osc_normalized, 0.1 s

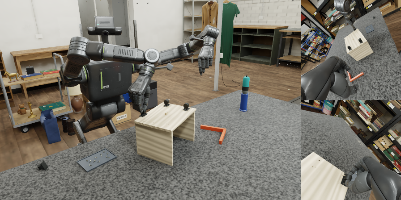R 567 -86 220, 0 0 -100, 37 -93 0, 3, tips 15 35 124, 16 60 125, 7 45 63, -10 43 56, -22 42 51. L 479 368 285, 0 0 -100, -50 87 0, 22, tips 15 -21 124, 15 -72 126, 7 -44 74, -10 -40 66, -22 -39 59. Base. Camera 1332 -568 600, -77 53 -35, 58 81 -4

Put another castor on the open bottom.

[0.005, 0.001, -0.003, 0.000, 0.000, 0.000, 1.00, 0.000, 0.000, 0.000, 0.000, 0.000, 0.000, 0.000, 0.000, 0.000, 0.000, 0.000, 0.000, 0.000, 0.000, 0.000, 0.000, 0.000, 0.000, 0.000, 0.000, 0.000, 0.55, 0.000, 0.000, 0.000, 0.000, 0.000, 0.000, 0.000, 0.000, 0.000, 0.000, 0.000, 0.000, 0.000, 0.000, 0.000, 0.000, 0.000, 0.000]
